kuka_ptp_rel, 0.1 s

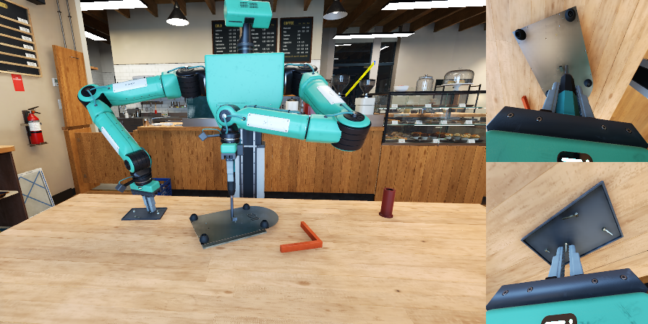R joints 61 74 -111 120 -115 57 -109, 307 -371 21, -17 6 -98, -30 -95 0, 9. L joints 63 15 -87 118 65 -99 11, 376 -29 185, 0 1 -100, -100 -1 0, 28. Torso joints 724. Base. Camera 1146 82 431, -97 -9 -24, -9 100 -1

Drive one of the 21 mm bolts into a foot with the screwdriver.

R: PTP_REL {A1 -0.15, A2 -0.15, A3 -0.03, A4 -0.21, A5 -0.08, A6 -0.17, A7 0.03}
R: GRIP(9.6)
L: GRIP(0.0)
